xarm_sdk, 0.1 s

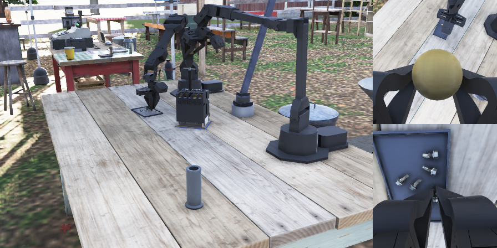R 358 -230 15, 1 -2 -100, -98 -21 0, 4. L 289 57 298, 24 -45 -86, -87 -50 2, 35. Camera 897 1484 525, -36 -88 -31, -92 39 -2
right.set_servo_cartesian([357.9, -229.6, 15.1, -179.8, -1.2, -78.1])
right.set_gripper_position(49)
left.set_servo_cartesian([288.8, 57.0, 298.4, 178.8, -30.8, -59.7])
left.set_gripper_position(455)

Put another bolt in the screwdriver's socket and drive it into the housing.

right.set_servo_cartesian([356.7, -231.5, 20.1, -180.1, -1.6, -77.3])
right.set_gripper_position(0)
left.set_servo_cartesian([288.7, 57.2, 298.1, 178.8, -30.8, -59.7])
left.set_gripper_position(323)
